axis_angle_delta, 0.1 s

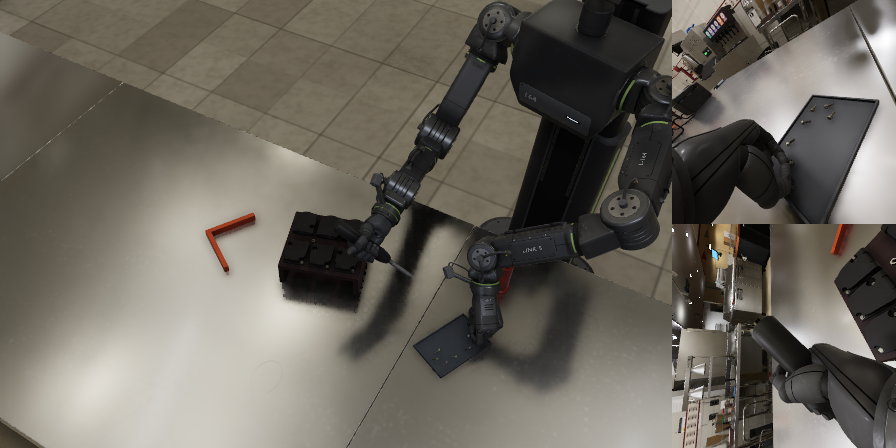R 732 -47 225, 73 64 24, 62 -45 -64, 0, tips 30 55 85, 16 30 60, 4 28 60, -7 25 56, -18 25 53. L 594 173 6, 9 -7 -99, -58 -81 1, 0, tips 15 -33 90, 16 -44 91, 6 -37 55, -8 -35 49, -18 -34 44. Base. Camera 1361 515 1326, -45 -46 -76, -71 71 0

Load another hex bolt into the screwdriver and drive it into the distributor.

right position: 0.0 0.0 0.0; rotation: -0.50 0.86 0.00 0.3; thumb: -0.2 0.4 -0.3; index: 0.1 0.7 -1.5; middle: 0.0 0.9 -1.1; ring: -0.2 1.2 -1.4; little: -0.1 1.0 -1.6
left position: 0.0 0.0 0.3; thumb: 0.0 -0.1 -0.1; index: 0.0 0.2 -0.1; middle: 0.0 0.0 0.1; ring: 0.0 0.0 0.0; little: 0.0 0.0 0.0
base: 0.0 0.0 0.0
